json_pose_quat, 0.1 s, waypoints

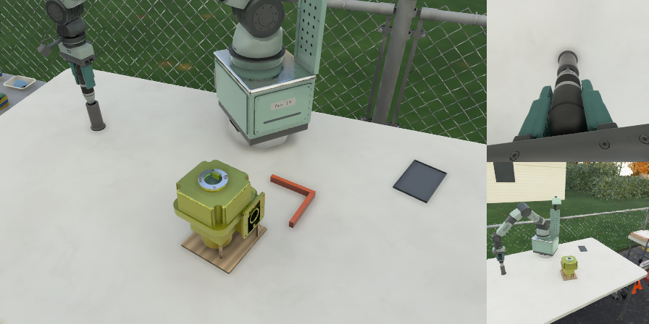R 471 -240 169, 0 0 -100, 50 -87 0, 36. Camera 514 995 810, -32 -69 -65, -91 42 0
{"arm": {"position": [0.471, -0.240, 0.169], "rotation": [0.002, 0.966, 0.259, -0.001], "gripper": 0.036}}

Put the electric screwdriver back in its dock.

{"arm": {"rotation": [0.000, 0.964, 0.267, -0.003], "gripper": 0.001}}
